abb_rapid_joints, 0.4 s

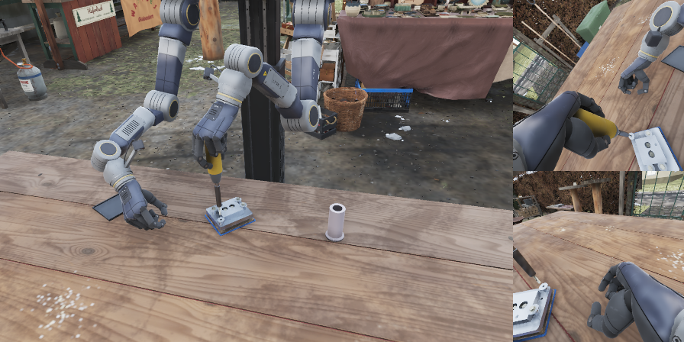R joints 14 34 -15 50 62 -65 -25, 581 -85 54, -23 63 -74, 94 35 0, 11, tips 17 28 107, 18 65 108, 7 43 74, -10 40 66, -21 39 60. L joints -2 38 -19 95 16 -96 -3, 533 49 229, -2 4 -100, -87 49 4, 27, tips 16 -25 124, 24 -67 125, 7 -67 125, -11 -43 56, -22 -42 51. Torso joints 620. Base. Camera 1216 359 662, -81 -24 -54, -26 96 -4
T_ROB_R: MoveAbsJ [14.3,33.6,-15.1,49.6,61.8,-65.3,-24.9], vmax, fine, tool0;
T_ROB_R: g_MoveTo 11.1;
T_ROB_R: Set_thumb [17.4,28.3,106.5];
T_ROB_R: Set_index [17.6,65.2,107.8];
T_ROB_R: Set_middle [6.7,43.5,74.4];
T_ROB_R: Set_ring [-10.0,40.2,65.7];
T_ROB_R: Set_little [-21.0,39.3,59.6];
T_ROB_L: MoveAbsJ [-1.6,38.4,-18.8,94.5,15.9,-95.7,-3.4], vmax, fine, tool0;
T_ROB_L: g_MoveTo 27.5;
T_ROB_L: Set_thumb [16.2,-24.8,124.4];
T_ROB_L: Set_index [23.8,-67.5,124.9];
T_ROB_L: Set_middle [6.6,-67.0,124.9];
T_ROB_L: Set_ring [-10.6,-42.6,55.9];
T_ROB_L: Set_little [-21.7,-41.6,50.6];
Set_torso [620.1];
Set_base [0.0,0.0,0.0];

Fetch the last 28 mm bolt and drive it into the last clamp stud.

T_ROB_R: g_MoveTo 10.7;
T_ROB_R: Set_thumb [17.3,28.1,106.5];
T_ROB_R: Set_index [17.0,64.9,107.7];
T_ROB_R: Set_middle [6.6,43.5,74.6];
T_ROB_R: Set_ring [-10.0,40.1,65.3];
T_ROB_R: Set_little [-20.8,39.4,59.7];
T_ROB_L: MoveAbsJ [-1.5,37.6,-19.0,94.0,15.8,-94.6,-4.0], vmax, fine, tool0;
T_ROB_L: g_MoveTo 12.3;
T_ROB_L: Set_thumb [18.5,-54.0,114.3];
T_ROB_L: Set_index [21.4,-51.4,119.8];
T_ROB_L: Set_middle [6.5,-53.9,119.7];
T_ROB_L: Set_ring [-10.7,-42.8,55.6];
T_ROB_L: Set_little [-20.9,-40.7,51.3];
